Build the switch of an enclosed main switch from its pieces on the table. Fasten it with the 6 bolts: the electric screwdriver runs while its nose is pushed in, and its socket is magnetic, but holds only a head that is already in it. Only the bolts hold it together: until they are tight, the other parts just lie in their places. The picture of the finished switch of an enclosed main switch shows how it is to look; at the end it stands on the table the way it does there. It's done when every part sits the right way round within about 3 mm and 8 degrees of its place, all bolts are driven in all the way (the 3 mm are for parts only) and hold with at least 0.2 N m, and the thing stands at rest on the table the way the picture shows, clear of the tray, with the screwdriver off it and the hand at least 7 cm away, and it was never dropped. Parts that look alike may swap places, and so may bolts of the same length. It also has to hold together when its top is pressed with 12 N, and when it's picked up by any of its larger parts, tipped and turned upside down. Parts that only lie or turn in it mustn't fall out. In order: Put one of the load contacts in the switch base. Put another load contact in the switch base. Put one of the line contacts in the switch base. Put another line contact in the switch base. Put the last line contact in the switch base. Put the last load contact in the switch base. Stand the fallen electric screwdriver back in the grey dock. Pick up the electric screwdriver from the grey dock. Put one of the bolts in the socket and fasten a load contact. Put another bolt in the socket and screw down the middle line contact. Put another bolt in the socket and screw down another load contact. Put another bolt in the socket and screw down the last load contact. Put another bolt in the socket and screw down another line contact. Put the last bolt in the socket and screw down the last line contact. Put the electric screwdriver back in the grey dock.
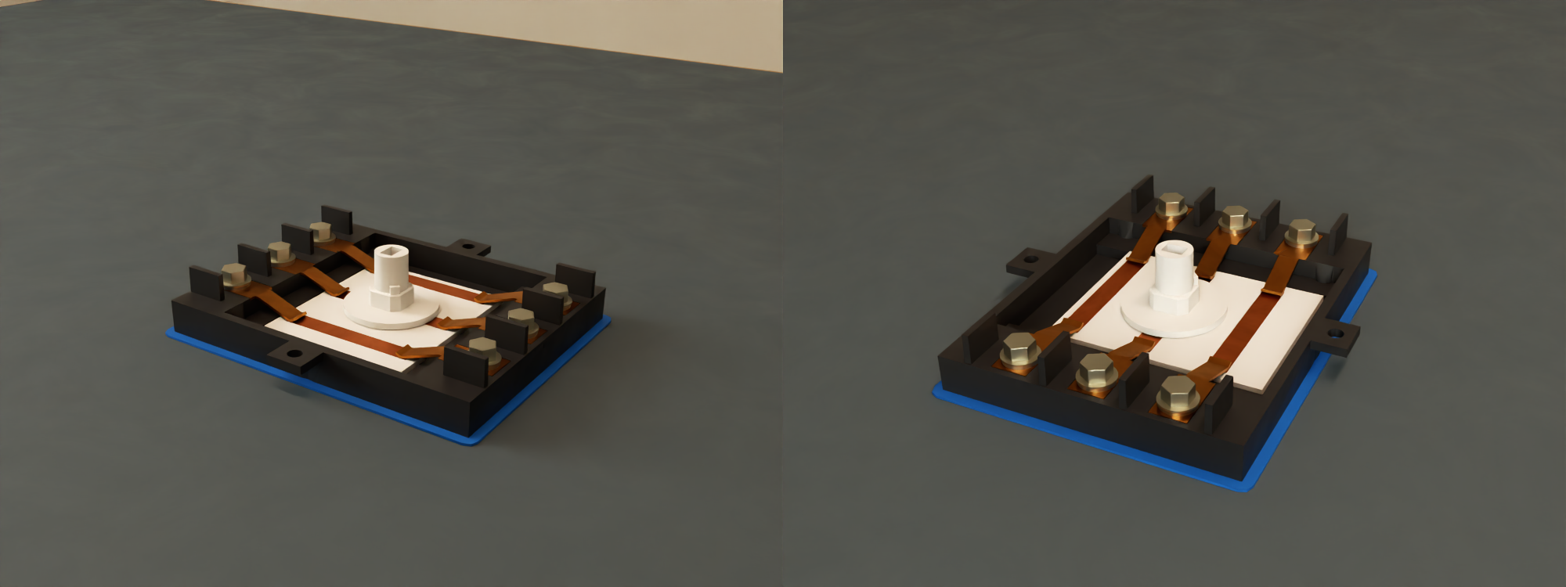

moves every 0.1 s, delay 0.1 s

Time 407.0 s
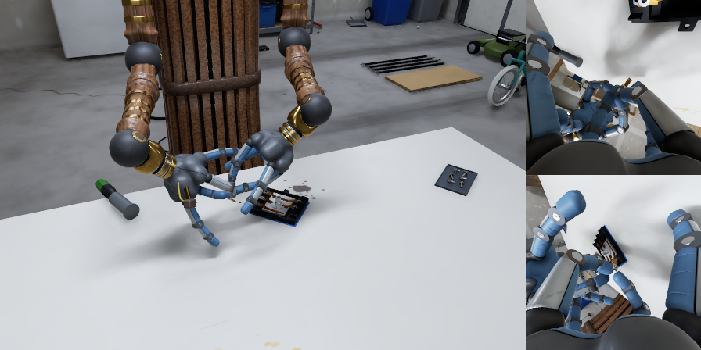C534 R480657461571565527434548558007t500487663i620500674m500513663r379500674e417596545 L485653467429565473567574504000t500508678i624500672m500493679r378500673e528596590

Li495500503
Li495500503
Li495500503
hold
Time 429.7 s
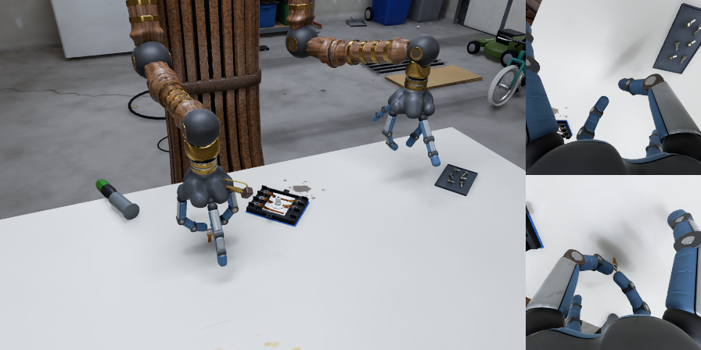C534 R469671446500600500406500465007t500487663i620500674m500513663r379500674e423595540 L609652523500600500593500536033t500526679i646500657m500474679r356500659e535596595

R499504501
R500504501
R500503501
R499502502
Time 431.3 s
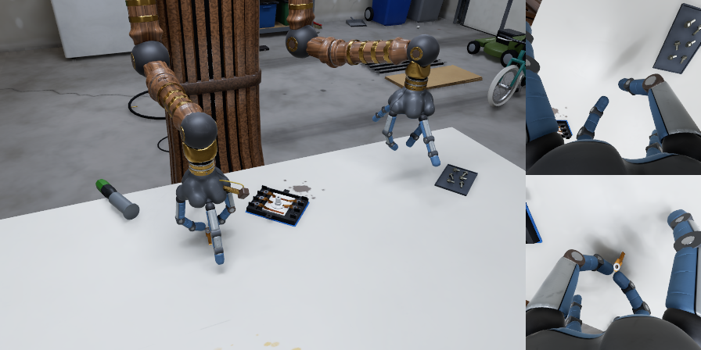C534 R466676453500600500406500465006t500487663i620500674m500513663r379500674e420596547 L609652523500600500593500536033t500526679i646500657m500474679r356500659e535596595

R498506506
R498506505
R498505504
R498506503
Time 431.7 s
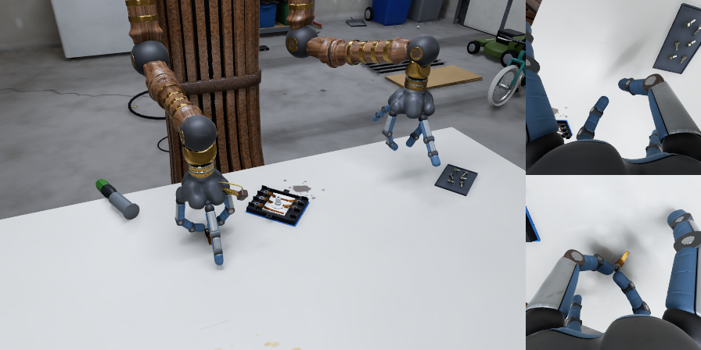C534 R465679455500600500406500465006t500487663i620500674m500513662r379500674e420596549 L609652523500600500593500536033t500526679i646500657m500474679r356500659e535596595

R498506503
R498506503t500503498
R498506503m500498499
R498505502t500501500
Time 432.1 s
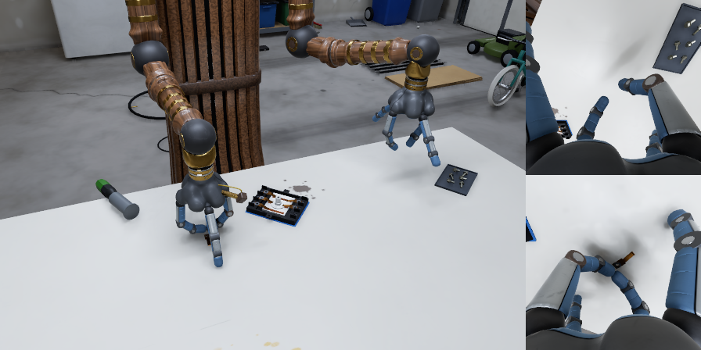C534 R465682456500600500406500465000t500490661i621500674m500509660r378500674e420596549 L609652523500600500593500536033t500526679i646500657m500474679r356500659e535596595

R499499500t500501500r501500501
hold
Rt500501500
Ri500500501
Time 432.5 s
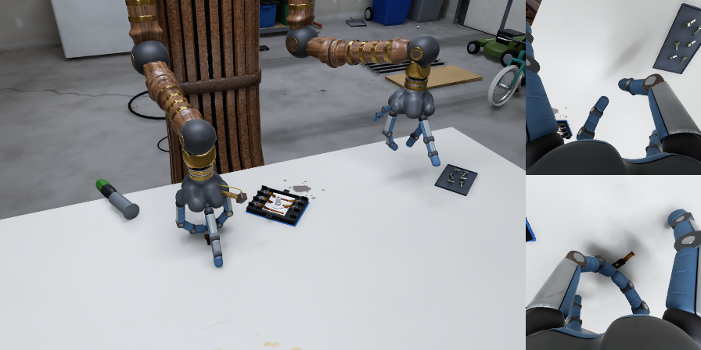C534 R465681456500600500406500465000t500491661i621500674m500508660r378500674e420596549 L609652523500600500593500536033t500526679i646500657m500474679r356500659e535596595

Rm500498499
Rt500501499
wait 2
Rt500501500m500499500
R499501501i501500499r499500499
R499503502
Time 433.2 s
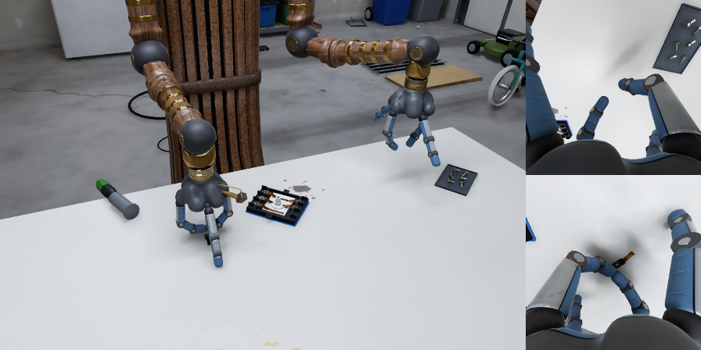C534 R465681456500600500406500465000t500491661i621500675m500508661r378500674e420596549 L609652523500600500593500536033t500526679i646500657m500474679r356500659e535596595

R499505502i504500497r496500498
R499506502t500499501i510500494m500501501r490500495
Rt500495501i514500491m500506502r480500487
R499505503t500494501i514500491r480500486
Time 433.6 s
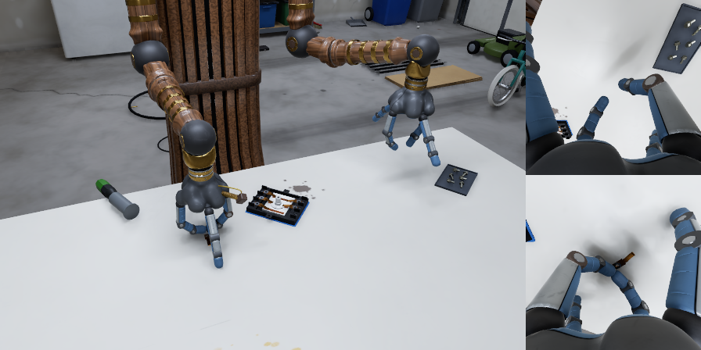C534 R465683456500600500406500465000t500490662i629500670m500509661r370500670e420596549 L609652523500600500593500536033t500526679i646500657m500474679r356500659e535596595

Ri512500492r484500487
Rt500499501i512500491r491500492
Rt500498500i510500493m500504500r496500496
Rt500498500m500503500
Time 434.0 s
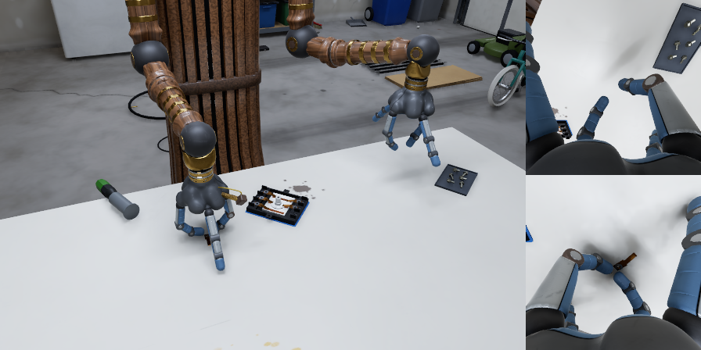C534 R465683457500600500406500465010t500485663i644500659m500514663r354500657e419596550 L609652523500600500593500536033t500526679i646500657m500474679r356500659e535596595

hold
hold
R499499500t500499500m500501500r500500501
R499498500t500499500
R499495500r500500501
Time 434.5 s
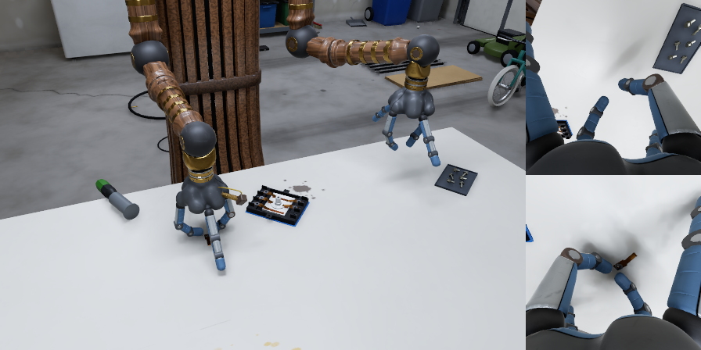C534 R465683457500600500406500465014t500483663i646500657m500517663r353500657e419596550 L609652523500600500593500536033t500526679i646500657m500474679r356500659e535596595

R499492500
R500488500
R501484499
R502479496
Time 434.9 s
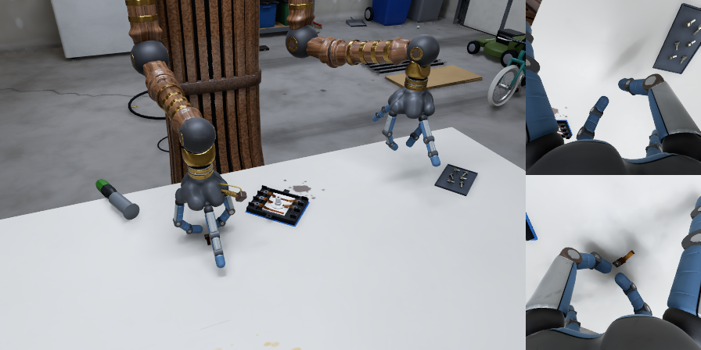C534 R465679456500600500406500465015t500482663i646500657m500517663r355500659e419596550 L609652523500600500593500536033t500526679i646500657m500474679r356500659e535596595

R502474493
R502478493
R502487496
R501494499
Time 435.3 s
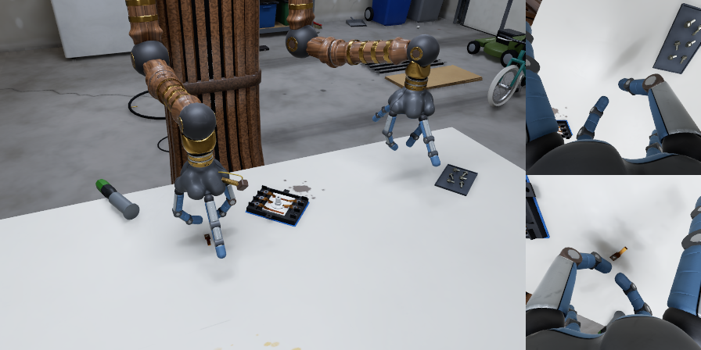C534 R466670454500600499406500465015t500482663i646500657m500517663r355500659e420596548 L609652523500600500593500536033t500526679i646500657m500474679r356500659e535596595

hold
R499499500500499500500
hold
R499500501
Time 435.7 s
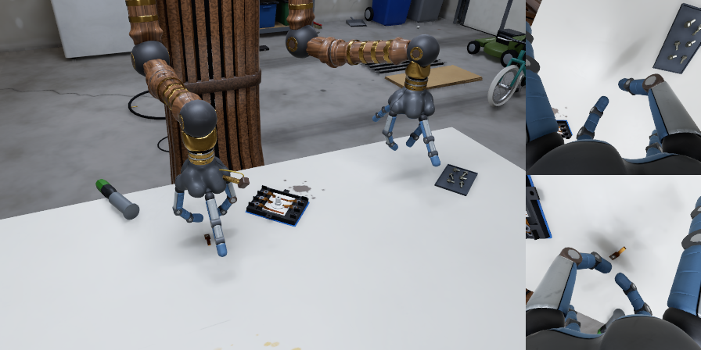C534 R466669453500600500407500464015t500482663i646500657m500517663r355500659e420596547 L609652523500600500593500536033t500526679i646500657m500474679r356500659e535596595

hold
hold
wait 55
R499499500500498500500
R499500500500493500500
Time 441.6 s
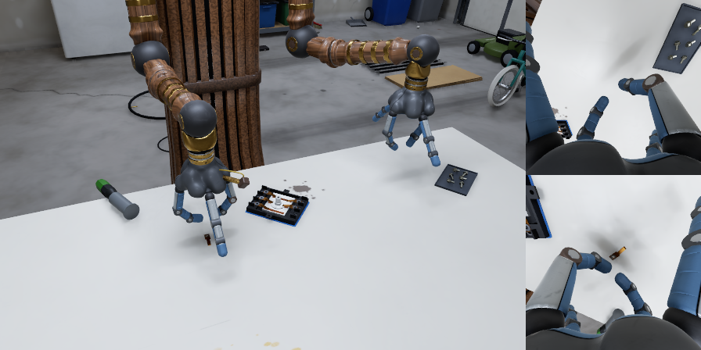C534 R466669453500600500407500463015t500482663i646500657m500517663r355500659e420596547 L609652523500600500593500536033t500526679i646500657m500474679r356500659e535596595

R500500500500486500500
R500499499500477500500
R500499499500470500500
R499500499500464500500
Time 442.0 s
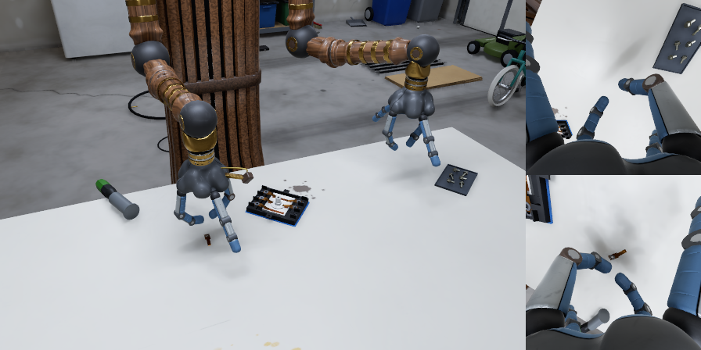C534 R467669453500600500425500434015t500482663i646500657m500517663r355500659e421596547 L609652523500600500593500536033t500526679i646500657m500474679r356500659e535596595

R499500498500461500500
R500499498500460500500
R500499498500460500500
R500500498500460500500
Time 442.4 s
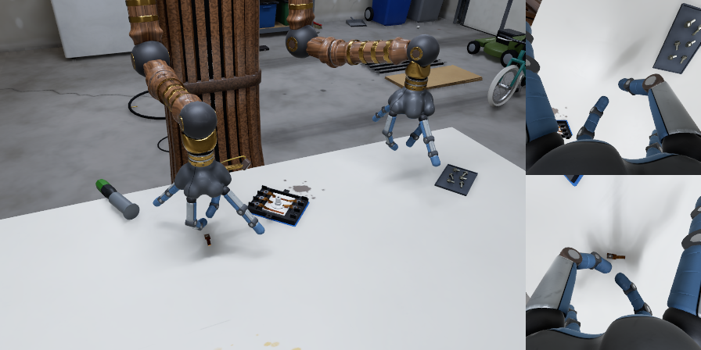C534 R467669452500600500477500403015t500482663i646500657m500517663r355500659e421596546 L609652523500600500593500536033t500526679i646500657m500474679r356500659e535596595

R500500498500460500500
R500499499500461500500
R500499499500461500500
R500499498500460500500
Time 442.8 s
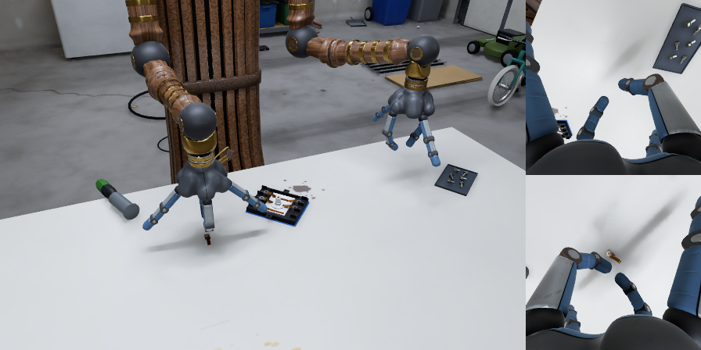C534 R467669451500600500539500408015t500482663i646500657m500517663r355500659e421595545 L609652523500600500593500536033t500526679i646500657m500474679r356500659e535596595

R499499498500460500500
R499500498500460500500
R500500499500460500500
R500499499500461500500
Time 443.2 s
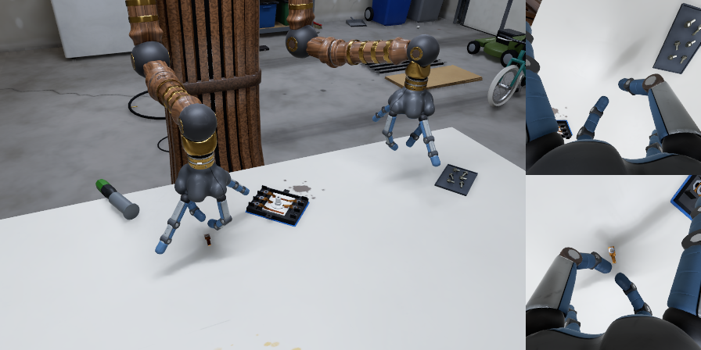C534 R467669450500600501586500449015t500482663i646500657m500517663r355500659e421595543 L609652523500600500593500536033t500526679i646500657m500474679r356500659e535596595

R499499499500461500500
R499499498499461500500
R500499498499465500500
R500499499500471500500
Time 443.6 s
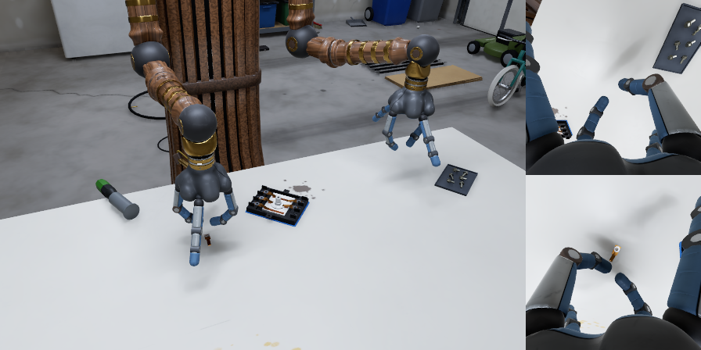C534 R467669449500600500600500505015t500482663i646500657m500517663r355500659e421595543 L609652523500600500593500536033t500526679i646500657m500474679r356500659e535596595

R499500499500479500500
R499500500500488500500
R500499500500494500500
hold
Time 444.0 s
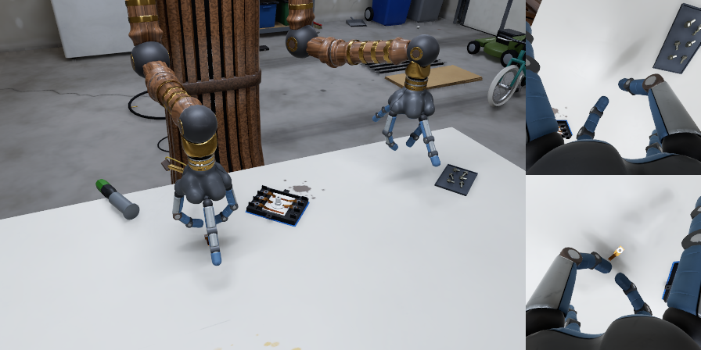C534 R467669448500600501596500528015t500482663i646500657m500517663r355500659e422595542 L609652523500600500593500536033t500526679i646500657m500474679r356500659e535596595

hold
hold
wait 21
R499502502
R499509504
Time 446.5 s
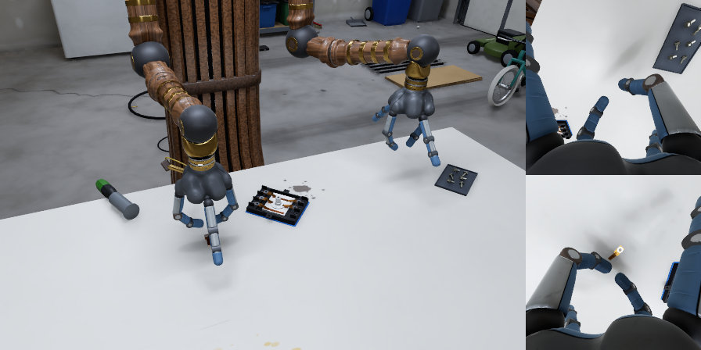C534 R468669449500600500596500528015t500482663i646500657m500517663r355500659e422595542 L609652523500600500593500536033t500526679i646500657m500474679r356500659e535596595

R498517506
R497524507
R497526506
R498521504
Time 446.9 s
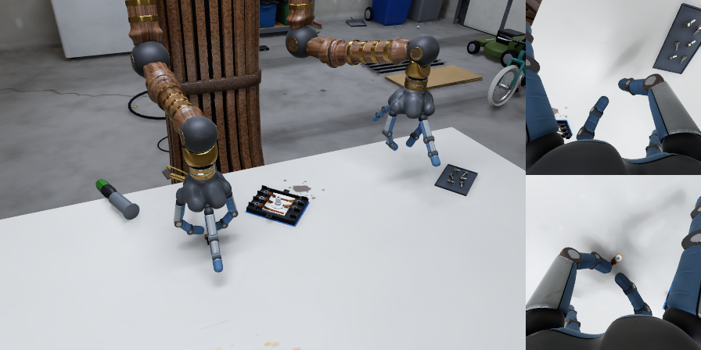C534 R467679451500600501596500528015t500482663i646500657m500517663r355500659e421595543 L609652523500600500593500536033t500526679i646500657m500474679r356500659e535596595

R499514502
R499507501
R500503501
R499502501
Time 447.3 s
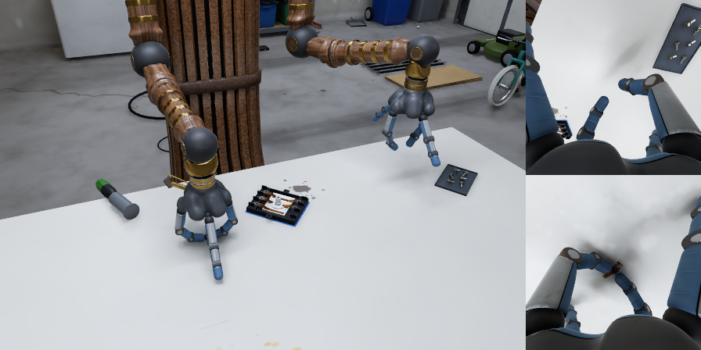C534 R467684451500600501596500528015t500482663i646500657m500517663r355500659e421595543 L609652523500600500593500536033t500526679i646500657m500474679r356500659e535596595

R499501501
R499501501
hold
Rt500502499i497500503m500497498r501500501
R500501501i493500506m500496498r505500504
Ri493500506r507500506
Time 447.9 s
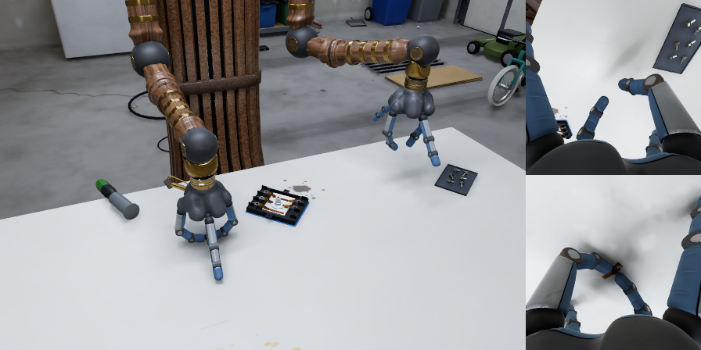C534 R467684451500600500596500528013t500483662i645500658m500516662r356500659e421595543 L609652523500600500593500536033t500526679i646500657m500474679r356500659e535596595

Ri492500506r507500506
Rt500501500i493500505r507500505
Rt500501500i492500506m500499500r506500504
Ri492500506r505500504
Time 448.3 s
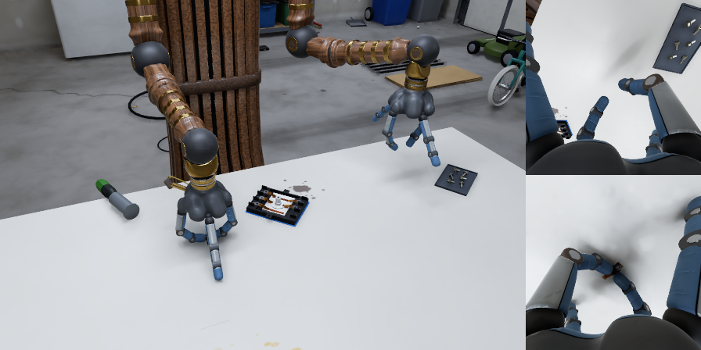C534 R467684451500600500596500528009t500485661i639500663m500514660r360500663e421595543 L609652523500600500593500536033t500526679i646500657m500474679r356500659e535596595

Rt500501500i492500506m500499500r508500506
hold
R499502500t500501500m500499500r505500504
Rr505500504
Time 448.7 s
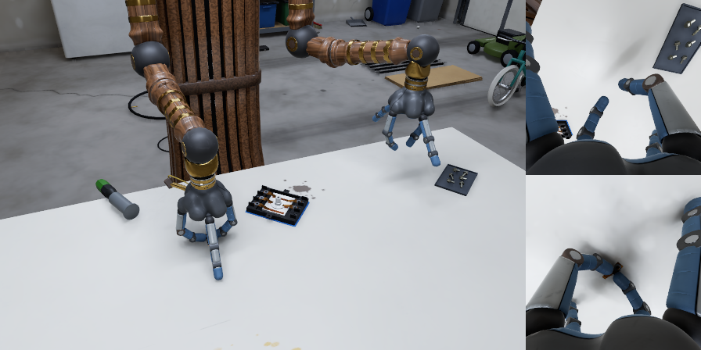C534 R467684451500600500596500528008t500486661i638500665m500513661r362500664e421595543 L609652523500600500593500536033t500526679i646500657m500474679r356500659e535596595

hold
Rt500501499m500498499
R498502501
hold
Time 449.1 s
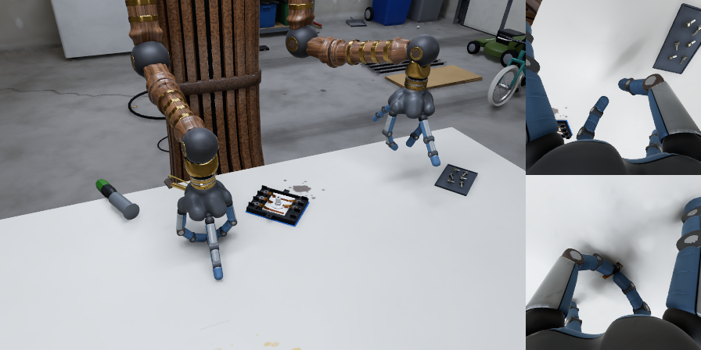C534 R467684451500600500596500528007t500486661i638500665m500513661r362500664e421595543 L609652523500600500593500536033t500526679i646500657m500474679r356500659e535596595

hold
Rr504500503
Rt500501500
hold
hold
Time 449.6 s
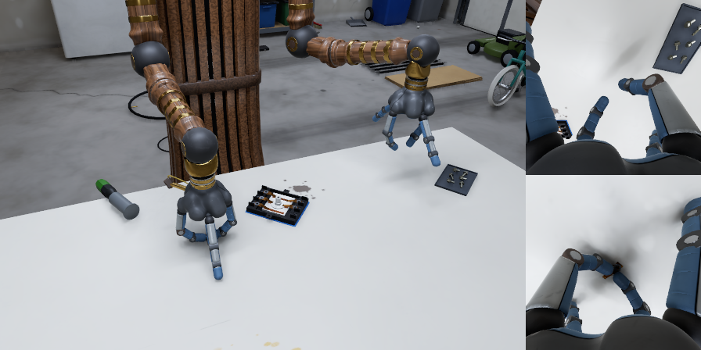C534 R467684451500600500596500528007t500486662i638500665m500513661r362500665e421595543 L609652523500600500593500536033t500526679i646500657m500474679r356500659e535596595

R499502501t500502499
R499500501
R499498501
R499494501
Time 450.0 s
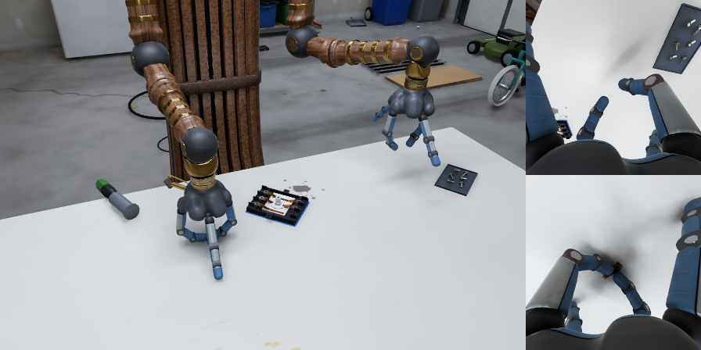C534 R467684451500600500596500528007t500487662i636500666m500513661r364500666e421595543 L609652523500600500593500536033t500526679i646500657m500474679r356500659e535596595

R499491501m500497499
R499491500i497500502
R499493501i497500501
Rt500501500i498500501
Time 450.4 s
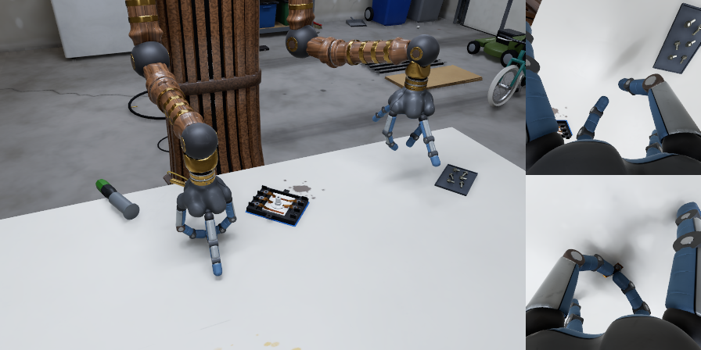C534 R467680451500600500596500528004t500487661i631500670m500511661r368500669e421595544 L609652523500600500593500536033t500526679i646500657m500474679r356500659e535596595

Ri497500501
Ri496500502
Rt500502499
R499499500
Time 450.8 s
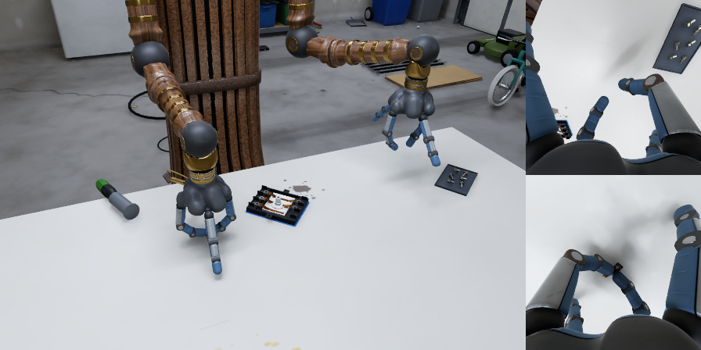C534 R467680451500600500596500528004t500488662i626500672m500511661r368500669e421595544 L609652523500600500593500536033t500526679i646500657m500474679r356500659e535596595

hold
Rm500498499
hold
hold
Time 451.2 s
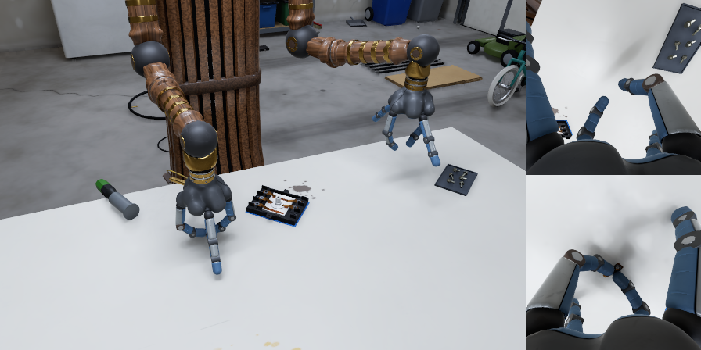C534 R467680451500600500596500528004t500488662i625500672m500511661r368500669e421595544 L609652523500600500593500536033t500526679i646500657m500474679r356500659e535596595

hold
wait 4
Rm500497498
hold
hold
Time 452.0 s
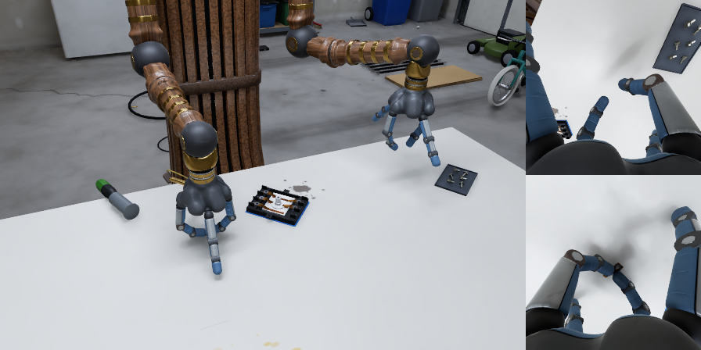C534 R467680451500600500596500528004t500488662i625500672m500511661r368500669e421595544 L609652523500600500593500536033t500526679i646500657m500474679r356500659e535596595

hold
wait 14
R500498501500501500500m500498499
R501494501500502500500t500501500i501500499r497500498
R504490502500506500500i503500499
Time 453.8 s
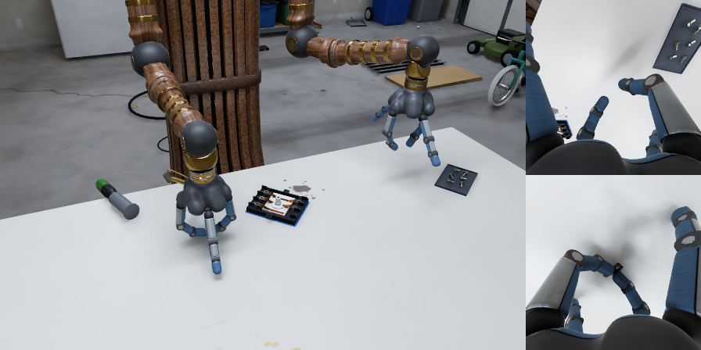C534 R467679451500600500596500526004t500488662i625500672m500511661r368500669e421595544 L609652523500600500593500536033t500526679i646500657m500474679r356500659e535596595

R509487504500512500500i504500498r496500497
R516485508500520500500i504500498
R524483511500528500500r497500498
R529486513500534500500i502500498
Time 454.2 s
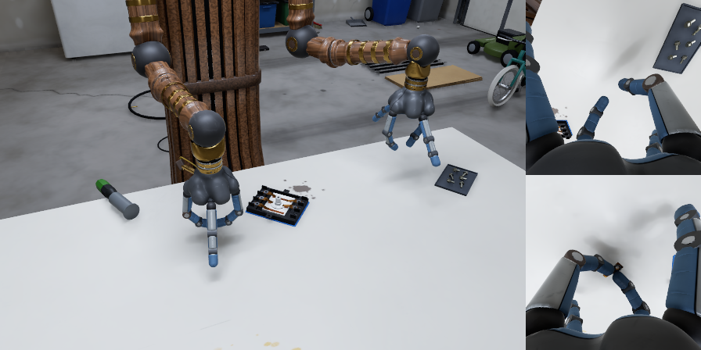C534 R474672454500600500600500496004t500488662i629500670m500511662r365500667e422595544 L609652523500600500593500536033t500526679i646500657m500474679r356500659e535596595

R529489513500537500500i502500499
R529492514500537500500i502500499
R530494513500537500500i502500499r499500499
R530495513501537499500
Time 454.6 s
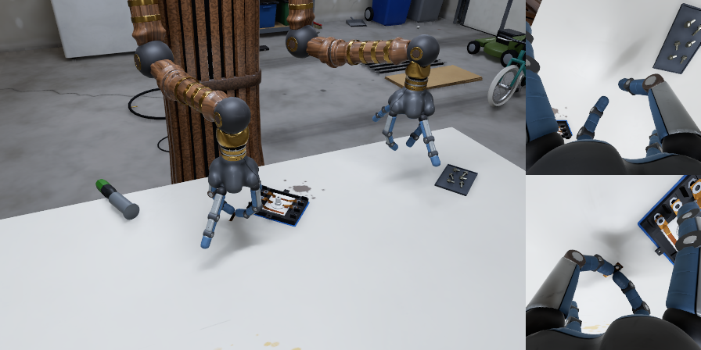C534 R488669460499600500581501442004t500488662i632500669m500511662r363500665e425595543 L609652523500600500593500536033t500526679i646500657m500474679r356500659e535596595

R530496513501537499500
R530498513500538499500r501500501
R529500514500538499500r502500502
R529501514500538499500r502500501
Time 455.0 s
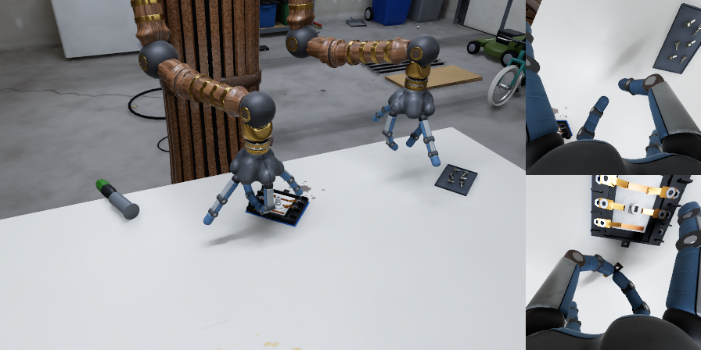C534 R502668466499600500535501406004t500488662i632500668m500511662r363500665e429594540 L609652523500600500593500536033t500526679i646500657m500474679r356500659e535596595

R530503514500537499500r499500499
R530505514500537499500
R526506513500534499500r502500501
R521506511500528499500r503500502
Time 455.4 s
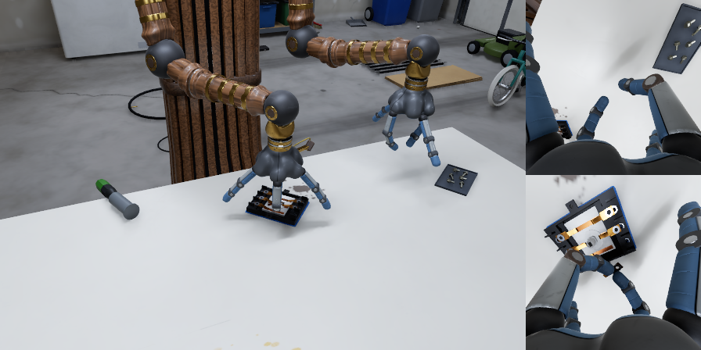C534 R515671472499600500479500402004t500488662i632500668m500511661r363500665e434593537 L609652523500600500593500536033t500526679i646500657m500474679r356500659e535596595

R515504508500520499500
R508503505500512499500r502500501
R503502503500506499500
hold
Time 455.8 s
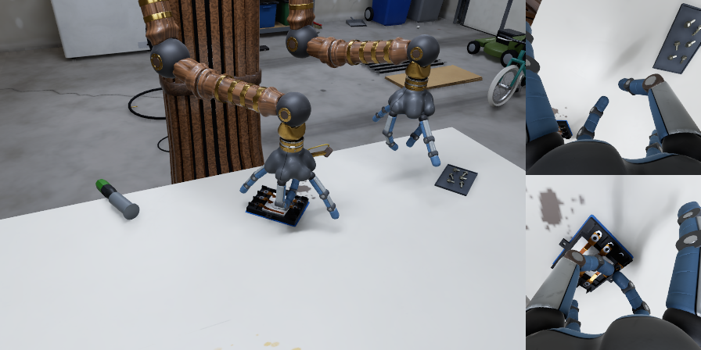C534 R520673474500600500458500409004t500488662i632500668m500511661r367500668e437592537 L609652523500600500593500536033t500526679i646500657m500474679r356500659e535596596

hold
R499499500500499500500
R499499500
hold
